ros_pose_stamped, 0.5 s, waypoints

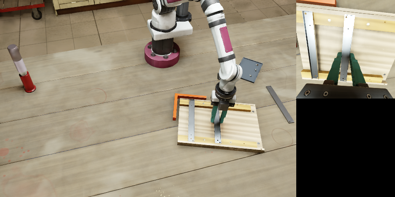R 454 81 796, 1 0 -100, 37 93 0, 22. Camera 1045 -352 1668, -65 18 -74, 26 97 0
pose: {position: {x: 0.4540, y: 0.0809, z: 0.7956}, orientation: {x: 0.187, y: 0.982, z: -0.001, w: 0.004}}
gripper: {position: 0.0223}

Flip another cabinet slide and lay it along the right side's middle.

pose: {position: {x: 0.4540, y: 0.0809, z: 0.7916}, orientation: {x: 0.188, y: 0.982, z: -0.001, w: 0.004}}
gripper: {position: 0.0164}
